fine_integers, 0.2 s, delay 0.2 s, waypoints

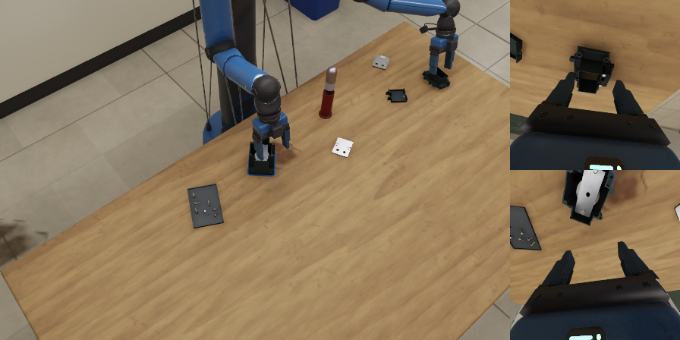R 444 -291 157, 20 -4 -98, 17 98 0, 80. L 490 504 51, 32 -18 -93, 14 98 -14, 71. Base. Camera 1140 -924 1359, -45 37 -81, 63 77 -1
44381,-29057,15720,2555,29237,-262,8041,49044,50404,5062,1647,27873,-2282,7100,0,0,0

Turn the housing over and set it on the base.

44377,-28997,15756,2555,29239,-259,8041,49366,50154,4029,1539,27867,-2245,7100,-4,7,0
